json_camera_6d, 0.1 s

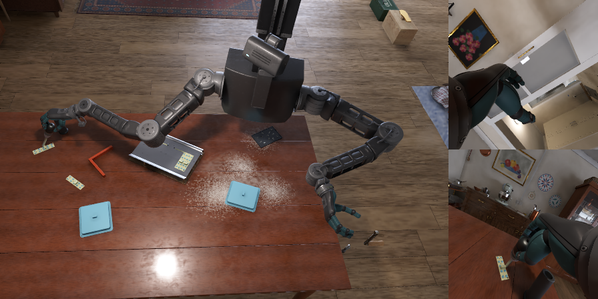R -821 -101 1570, -59 60 54, -80 -34 -49, 27, tips 15 27 124, 21 68 125, 4 70 124, -12 66 122. L 458 269 1184, 83 48 -27, 55 -65 53, 75, tips 15 -2 125, 21 -92 126, 4 -92 125, -12 -92 122. Base. Camera 1419, 8 -59 -80
{"right": {"position": [-0.821, -0.101, 1.570], "rotation": [0.107, 0.723, -0.683, -0.800, -0.345, -0.490], "gripper": 0.027, "thumb": [0.015, 0.027, 0.124], "index": [0.021, 0.068, 0.125], "middle": [0.004, 0.070, 0.124], "ring": [-0.012, 0.066, 0.122]}, "left": {"position": [0.458, 0.269, 1.184], "rotation": [-0.083, 0.590, 0.803, 0.549, -0.645, 0.531], "gripper": 0.075, "thumb": [0.015, -0.002, 0.125], "index": [0.021, -0.092, 0.126], "middle": [0.004, -0.092, 0.125], "ring": [-0.012, -0.092, 0.122]}, "base": [0.000, 0.000, 0.000]}

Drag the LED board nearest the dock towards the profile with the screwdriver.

{"right": {"position": [-0.813, -0.091, 1.563], "rotation": [0.108, 0.723, -0.683, -0.799, -0.345, -0.492], "gripper": 0.012, "thumb": [0.019, 0.060, 0.110], "index": [0.019, 0.045, 0.117], "middle": [0.005, 0.058, 0.120], "ring": [-0.012, 0.066, 0.122]}, "left": {"position": [0.458, 0.269, 1.184], "rotation": [-0.083, 0.590, 0.803, 0.549, -0.645, 0.531], "gripper": 0.075, "thumb": [0.015, -0.002, 0.125], "index": [0.021, -0.092, 0.126], "middle": [0.004, -0.092, 0.125], "ring": [-0.012, -0.092, 0.122]}, "base": [0.000, 0.000, 0.000]}
